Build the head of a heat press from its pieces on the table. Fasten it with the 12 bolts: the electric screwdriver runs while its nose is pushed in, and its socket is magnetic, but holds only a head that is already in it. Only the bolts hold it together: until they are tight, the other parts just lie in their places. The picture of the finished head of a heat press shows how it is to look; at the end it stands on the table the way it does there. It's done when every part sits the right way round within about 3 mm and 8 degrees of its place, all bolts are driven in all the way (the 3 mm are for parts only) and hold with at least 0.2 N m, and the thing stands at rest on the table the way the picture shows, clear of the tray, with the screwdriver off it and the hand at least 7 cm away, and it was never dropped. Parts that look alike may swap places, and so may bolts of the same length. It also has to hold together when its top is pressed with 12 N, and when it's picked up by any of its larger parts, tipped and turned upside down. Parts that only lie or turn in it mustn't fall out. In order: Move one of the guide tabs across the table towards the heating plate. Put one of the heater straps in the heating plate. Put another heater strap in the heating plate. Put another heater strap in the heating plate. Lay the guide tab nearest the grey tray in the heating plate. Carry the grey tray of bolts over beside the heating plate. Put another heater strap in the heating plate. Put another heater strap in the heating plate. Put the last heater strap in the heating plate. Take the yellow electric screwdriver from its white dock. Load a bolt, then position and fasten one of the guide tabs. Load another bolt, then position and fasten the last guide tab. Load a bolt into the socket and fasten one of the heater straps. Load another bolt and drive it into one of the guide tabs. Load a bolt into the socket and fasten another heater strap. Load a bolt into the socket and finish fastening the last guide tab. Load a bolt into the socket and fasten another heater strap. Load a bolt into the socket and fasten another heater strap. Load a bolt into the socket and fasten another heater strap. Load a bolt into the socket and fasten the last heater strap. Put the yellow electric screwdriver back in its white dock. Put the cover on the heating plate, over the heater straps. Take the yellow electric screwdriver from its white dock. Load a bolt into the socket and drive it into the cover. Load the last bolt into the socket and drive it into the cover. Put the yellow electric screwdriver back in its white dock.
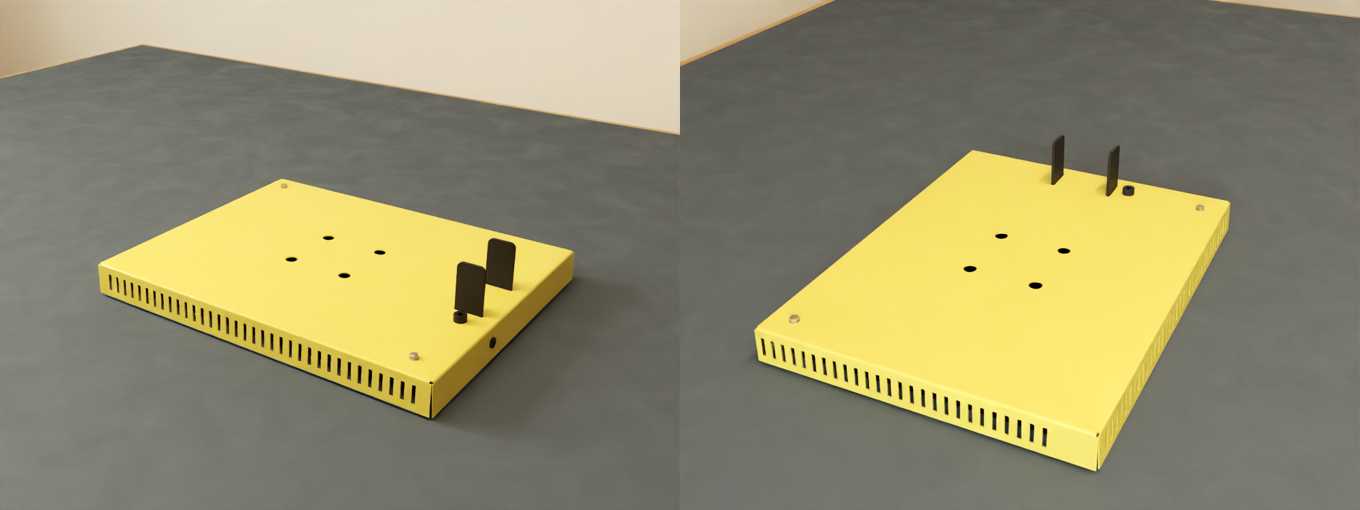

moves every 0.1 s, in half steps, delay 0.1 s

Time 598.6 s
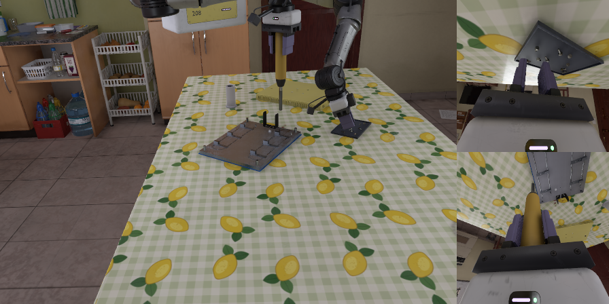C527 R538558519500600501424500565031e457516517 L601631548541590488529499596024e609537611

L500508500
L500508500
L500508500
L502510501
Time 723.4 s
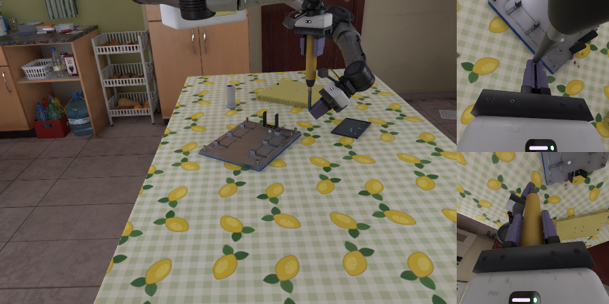C527 R562564532500600500424500565031e481520529 L565612532423563492490500599002e600555613

R503498499
R491498499
R493498500
R503500502
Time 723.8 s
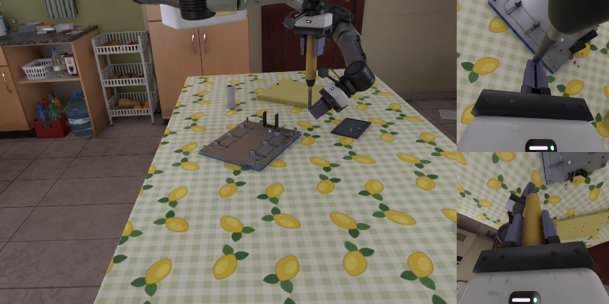C527 R562564532501600500424501565031e481520529 L565612532423563492490500599002e600555613

hold
R504498500
R498498496501492498500
R495498497503482499500
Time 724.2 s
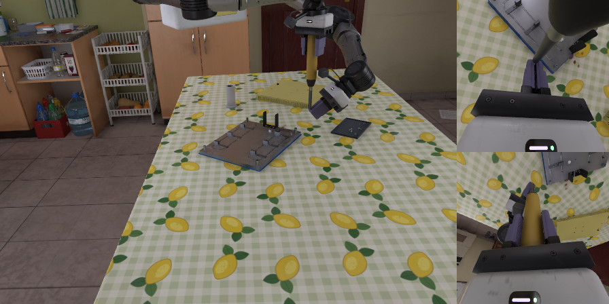C527 R562564532500600500424500564031e481520530 L566612532423563492490500599002e600555613

R498498499500476500500
R502498501500474500500
R502498501500474500500
R500498500500472500500
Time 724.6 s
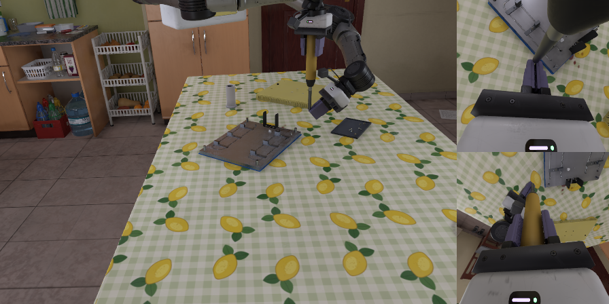C527 R562564532500600501414500551031e481520529 L565612532423563492490500599002e600555613

R500498500500472500500
R500498500500472500500
R500498500500474500500
R500498500500474500500
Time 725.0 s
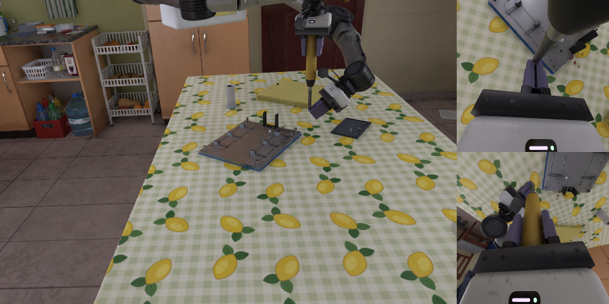C527 R562564532500600500406500535031e481520529 L565612532423563492490500599002e600555613

R501498498500474500500
R503498499500474500500
R503498499500472500500
R500498500500472500500
